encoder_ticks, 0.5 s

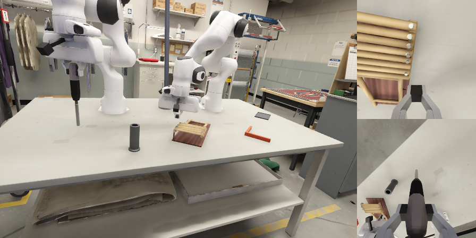R joints -23 0 7 122 0 58 -159, 577 -508 308, 0 1 -100, -61 -79 0, 27. L joints 19 30 29 121 -24 35 -144, 439 -77 95, -1 -1 -100, -47 -88 2, 0. Camera 1292 -425 406, -87 36 -33, 35 93 10
1785,2050,2128,3436,2048,2708,239,27,2264,2391,2382,3420,1779,2441,415,0

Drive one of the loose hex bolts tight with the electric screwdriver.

1790,2035,2132,3429,2049,2728,247,0,2316,2290,2322,3567,1879,2343,855,6
